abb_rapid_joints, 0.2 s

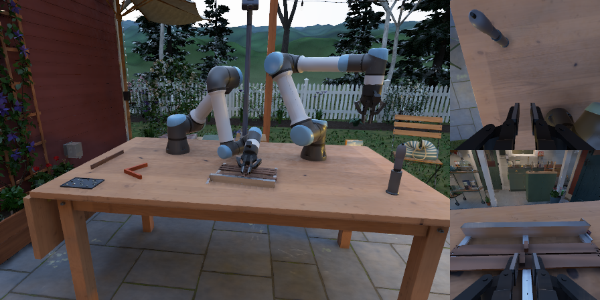R joints 58 46 120 203 145 -134, 417 28 34, 88 -13 -46, -15 -99 0, 22. L joints -54 -28 119 91 90 -61, 338 573 291, -1 0 -100, -13 -99 0, 18. Camera 1563 52 470, -95 -11 -28, -12 99 1
T_ROB_R: MoveAbsJ [57.9,45.5,119.5,202.9,145.0,-133.5], vmax, fine, tool0;
T_ROB_R: g_MoveTo 21.6;
T_ROB_L: MoveAbsJ [-53.7,-28.4,119.2,90.9,90.1,-61.2], vmax, fine, tool0;
T_ROB_L: g_MoveTo 17.9;

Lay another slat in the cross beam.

T_ROB_R: MoveAbsJ [57.8,45.8,119.4,202.0,144.6,-133.1], vmax, fine, tool0;
T_ROB_R: g_MoveTo 17.9;
